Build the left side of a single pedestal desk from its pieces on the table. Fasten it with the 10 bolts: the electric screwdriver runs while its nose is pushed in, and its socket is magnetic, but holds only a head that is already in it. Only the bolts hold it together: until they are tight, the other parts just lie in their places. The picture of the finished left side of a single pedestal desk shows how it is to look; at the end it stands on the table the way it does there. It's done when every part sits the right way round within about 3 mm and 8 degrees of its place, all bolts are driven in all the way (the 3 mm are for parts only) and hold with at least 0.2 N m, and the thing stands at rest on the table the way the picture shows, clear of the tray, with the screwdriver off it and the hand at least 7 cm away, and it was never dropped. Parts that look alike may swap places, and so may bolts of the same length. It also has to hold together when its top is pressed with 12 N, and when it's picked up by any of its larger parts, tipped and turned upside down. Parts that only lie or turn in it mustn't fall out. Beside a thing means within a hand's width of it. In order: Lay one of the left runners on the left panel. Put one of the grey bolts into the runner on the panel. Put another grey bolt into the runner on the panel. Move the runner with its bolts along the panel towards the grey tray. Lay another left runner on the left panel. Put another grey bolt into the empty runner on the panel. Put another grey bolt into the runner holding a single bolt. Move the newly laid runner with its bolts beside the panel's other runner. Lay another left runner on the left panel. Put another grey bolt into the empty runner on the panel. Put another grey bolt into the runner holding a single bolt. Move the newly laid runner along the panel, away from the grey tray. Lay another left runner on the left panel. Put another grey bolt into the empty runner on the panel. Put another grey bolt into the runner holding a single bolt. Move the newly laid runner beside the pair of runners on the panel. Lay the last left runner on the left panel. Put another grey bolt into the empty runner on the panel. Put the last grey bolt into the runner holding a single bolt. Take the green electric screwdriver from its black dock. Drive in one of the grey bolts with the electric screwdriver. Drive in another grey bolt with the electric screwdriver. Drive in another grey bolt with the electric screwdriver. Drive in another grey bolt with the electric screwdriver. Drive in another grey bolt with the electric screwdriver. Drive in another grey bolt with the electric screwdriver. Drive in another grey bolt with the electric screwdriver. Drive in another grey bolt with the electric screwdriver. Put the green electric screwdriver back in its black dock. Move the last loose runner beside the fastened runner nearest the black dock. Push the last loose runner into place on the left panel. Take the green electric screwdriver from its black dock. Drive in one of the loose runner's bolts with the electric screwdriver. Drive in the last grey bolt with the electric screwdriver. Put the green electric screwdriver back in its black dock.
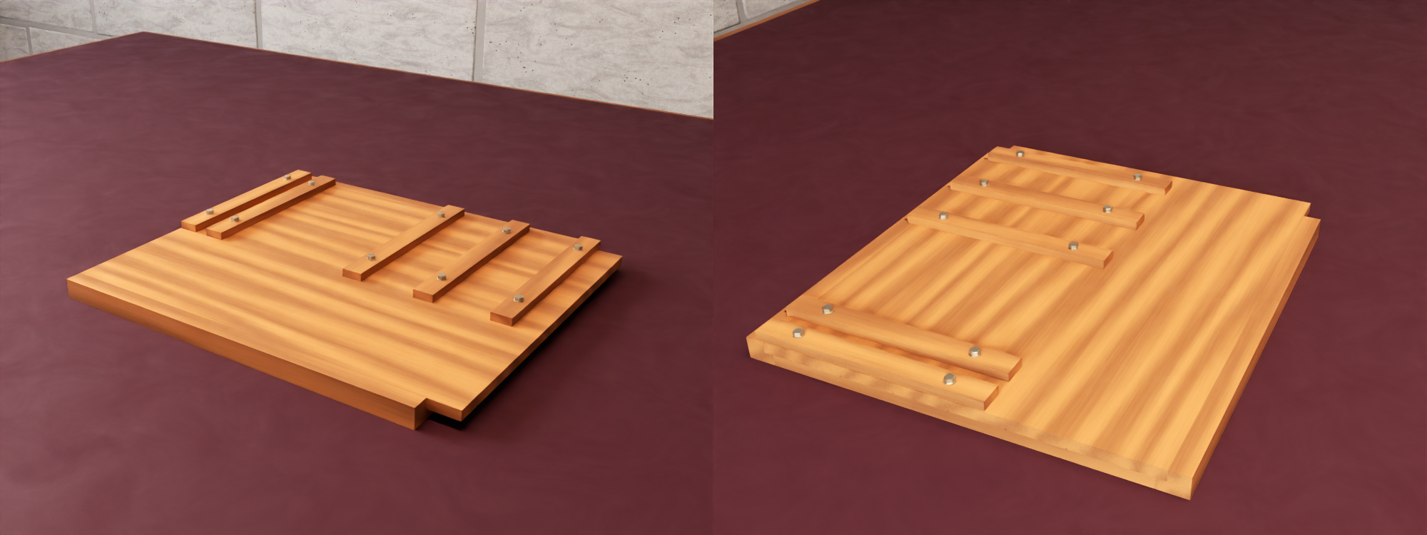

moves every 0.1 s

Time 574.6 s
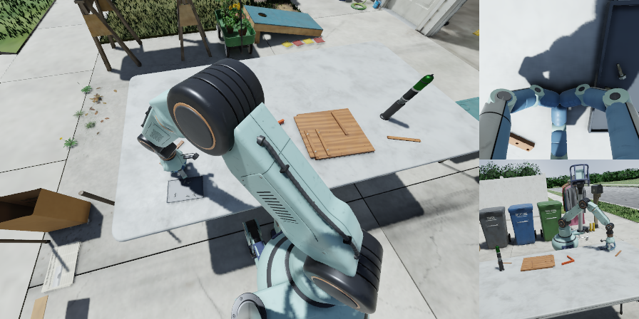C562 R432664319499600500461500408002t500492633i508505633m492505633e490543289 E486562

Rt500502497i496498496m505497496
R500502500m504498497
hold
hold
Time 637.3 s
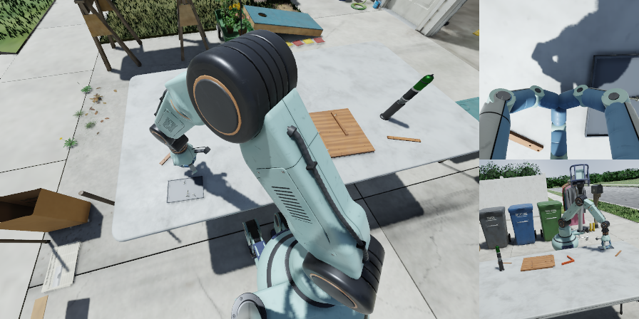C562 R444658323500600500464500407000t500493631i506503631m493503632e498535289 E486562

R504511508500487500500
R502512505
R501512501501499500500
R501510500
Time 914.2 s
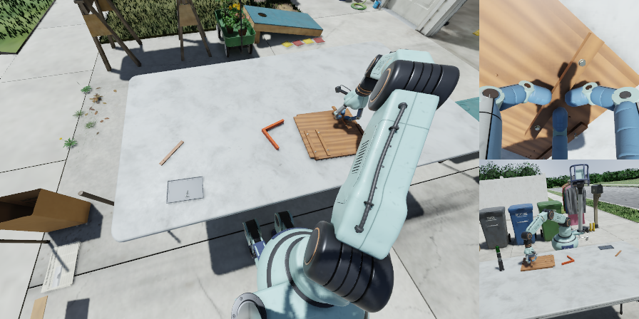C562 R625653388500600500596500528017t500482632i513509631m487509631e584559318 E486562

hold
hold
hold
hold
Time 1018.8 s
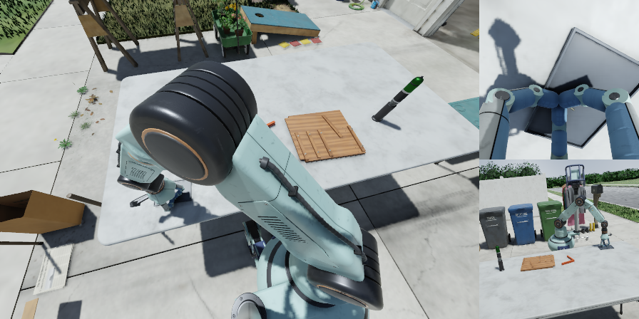C562 R429663289500600500494500600001t500491632i507504632m493504633e487537276 E486562

R493501506m504497497
R493501506
R492501506
R492501506
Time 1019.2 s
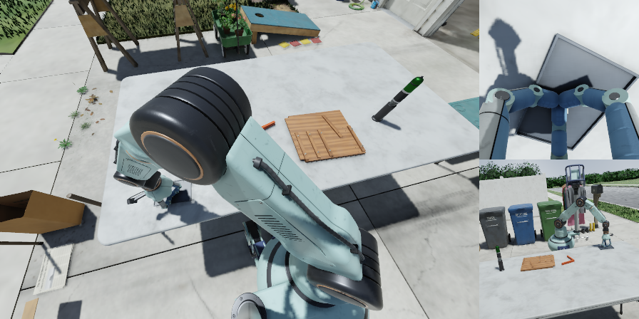C562 R426663292500600500494500600001t500491632i507504632m493504633e485539277 E486562

R493501505i498499499m503498498
R495501503t500501500i499500500m501500500
Rt500498500i501501500m499501500
Rt500497500i503501500m497501500
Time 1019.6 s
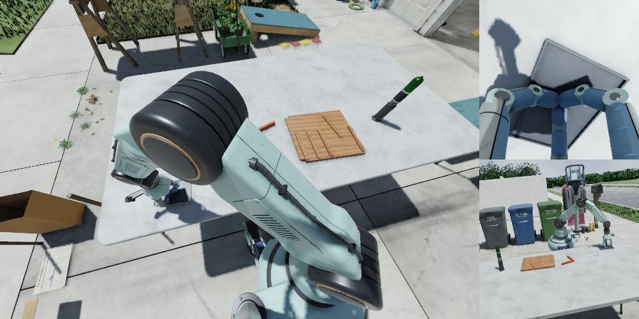C562 R424663293500600500494500600002t500490632i508504632m492505633e485540277 E486562

hold
R500501500i502501500m498501500
hold
R500501500
hold
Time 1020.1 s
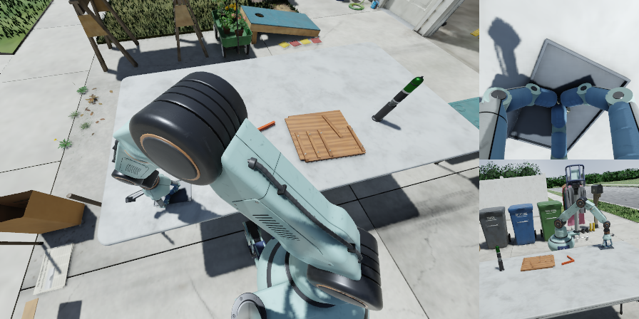C562 R424664293500600500494500600007t500488632i510505632m490506632e484540277 E486562

R500501500m499501500
hold
hold
Ri501501501m499501501
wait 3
Rt500500501i500501501m500500501
Rt500504501i496498501m504498501
hold
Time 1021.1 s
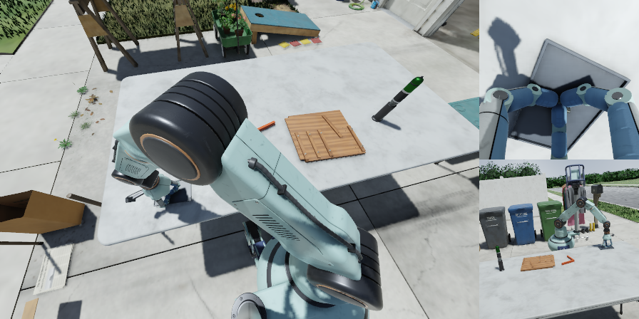C562 R424663293500600500494500600003t500491633i508505633m491505633e484540277 E486562

Rt500505500i496498500m504497500
R500502500t500501498i498499498m502499498
R500503500t500502497i496498496m504498496
Rt500504496i493496494m507496494
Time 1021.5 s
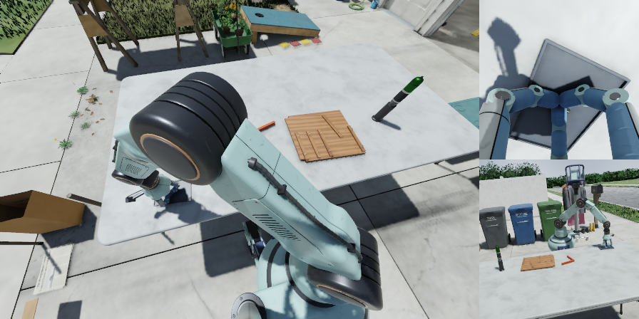C562 R424664293500600500494500600001t500492632i507504632m493504632e484540277 E486562

hold
Rm506497496
hold
hold
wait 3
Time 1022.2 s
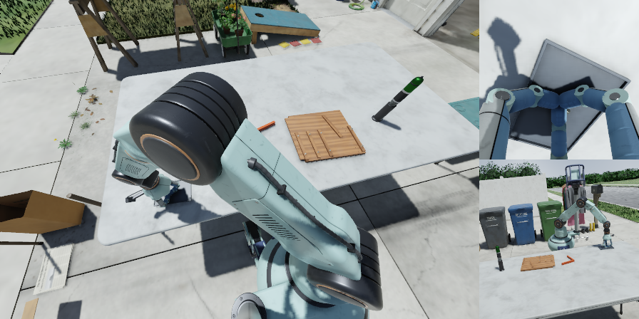C562 R424664293500600500494500600000t500492631i507504632m493504632e484540277 E486562

hold
hold
hold
hold
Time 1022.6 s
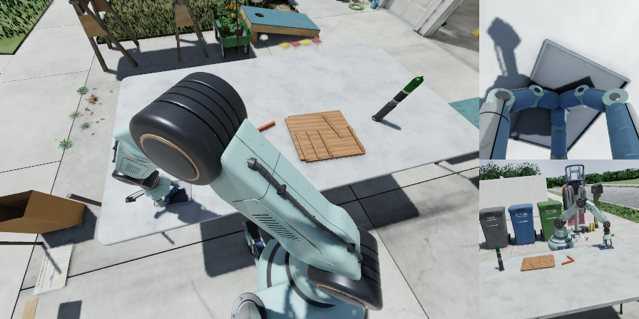C562 R424664293500600500494500600000t500492631i507504632m493504632e484540277 E486562

hold
Rt500504498i495496496
R500500500t500503498i496497497
R500498500t500503499i497497498m505498497
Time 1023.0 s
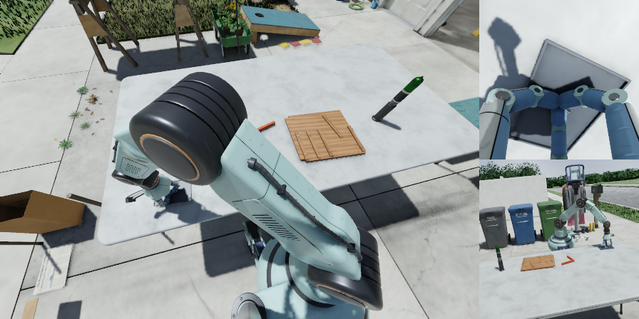C562 R424664293500600500494500600000t500492631i506504631m493504632e484540277 E486562

R500492502500501500500
R500486505500503500500t500502499m504498497
R500484511500510500500i497498498
R500486516500517500500
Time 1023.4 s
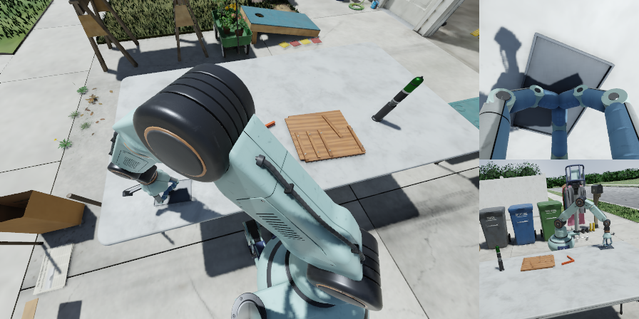C562 R424658296500600500505500600000t500492632i506503631m493505632e486538277 E486562

R500491520500525500500
R500497522500532500500
R500500524500535500500
R500501523500535500500i498499499
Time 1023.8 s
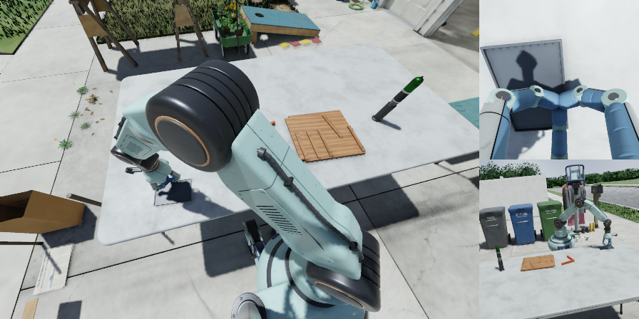C562 R424657306500600500551500586000t500493631i506503631m493505632e488539281 E486562

R500500523500535500500
R500500524500535500500m504497497
R501502523500532500500
R500505520500525500500
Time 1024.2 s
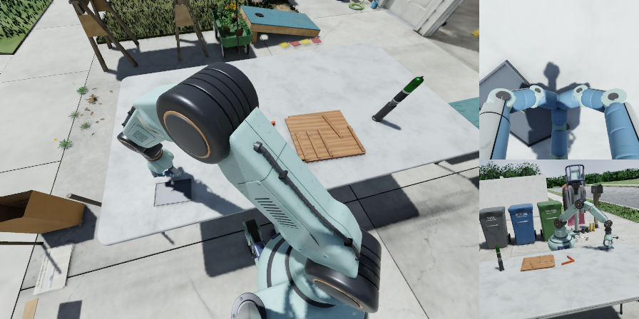C562 R424657316500600499586501551000t500493631i506503631m493504632e488542285 E486562

R500509515501517500500
R500512509501509500500
R500512505
R501512502
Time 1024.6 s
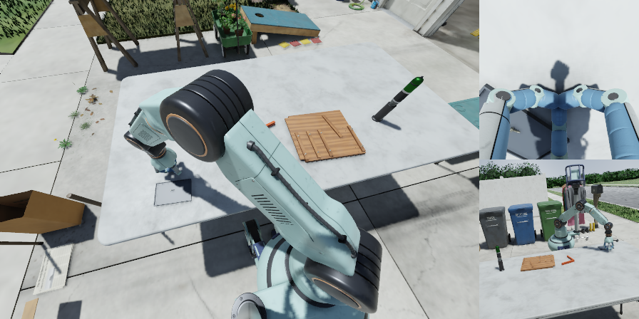C562 R424662320500600500592500540000t500493631i506503631m493504632e486546288 E486562

R500509500500500500500
R500506500
R500503500m504497496
hold
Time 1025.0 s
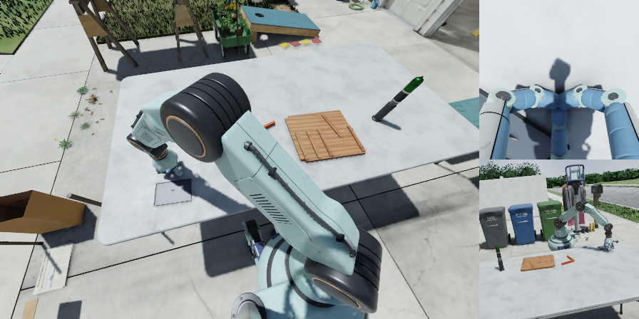C562 R424664320500600500592500540000t500493631i506503631m493504632e486548289 E486562

hold
hold
Rm503496497
hold
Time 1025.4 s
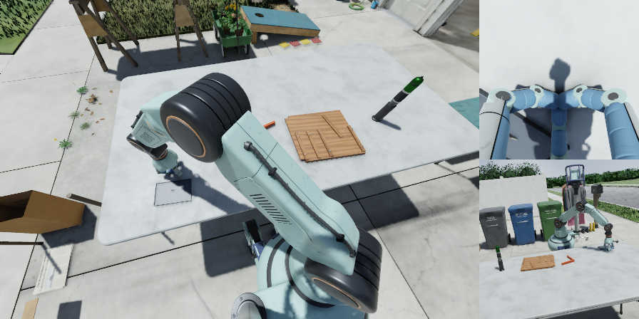C562 R424664320500600500592500540000t500493631i506503631m493504632e486548289 E486562

Ri498500500
hold
Rt500502500
Rm505497496
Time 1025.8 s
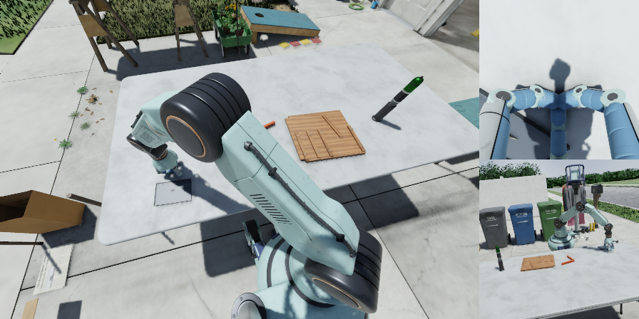C562 R424664320500600500592500540000t500493632i505503631m493503632e486548289 E486562

hold
Rt500501500i499500500m502498498
Rt500499500i500499500m500499500
Rt500497500i502501500m498501500
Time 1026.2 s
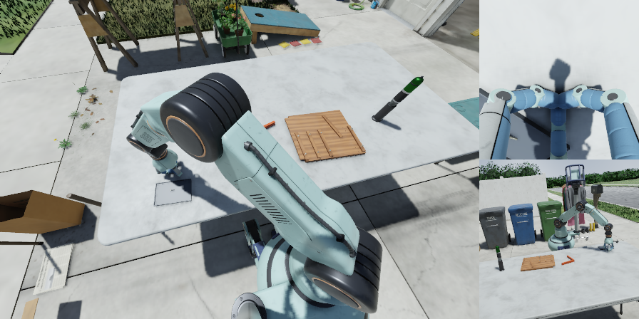C562 R424664320500600500592500540000t500492632i506502632m492503633e486548289 E486562

Ri503501500m498501500
hold
Ri501501500
Rt500497500i502502500m496502500
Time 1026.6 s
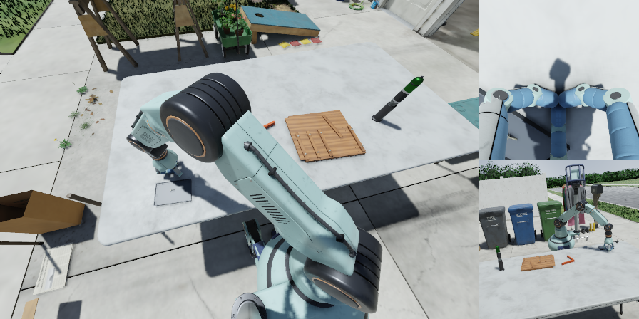C562 R424664320500600500592500540003t500490632i508504632m491504632e486548289 E486562

R500499500
R500497500499496500500t500497500i504502500m497502500
R500493500499490500500
R499492501498481500500t500498501i502502501
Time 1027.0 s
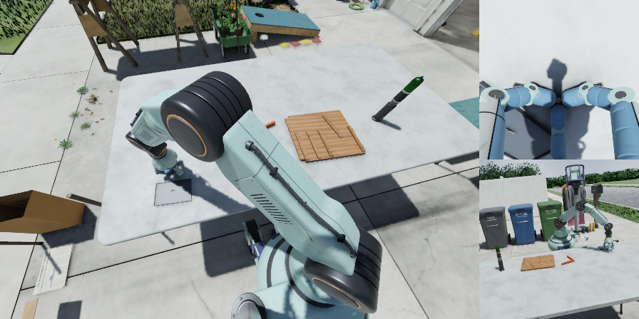C562 R424662320500600499587501550011t500487632i512506632m488506632e486547289 E486562

R499494501497471500500i501501501
R499497502497465501500i501501501
R499499502497463501500m500501500
R498499501496462502500
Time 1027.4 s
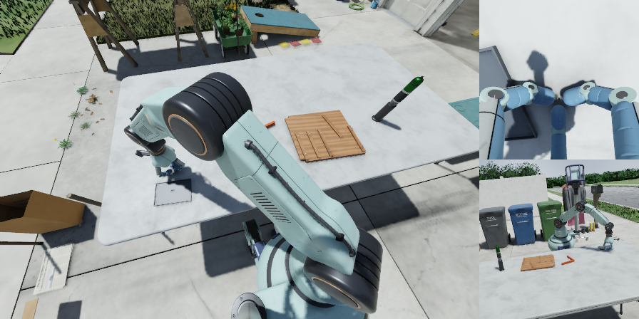C562 R424661320501600494549505587013t500485633i512507633m488507632e486548290 E486562

R499498501496462502500
R499498502496464503500
R499498502496464504500
R499498501496463504500
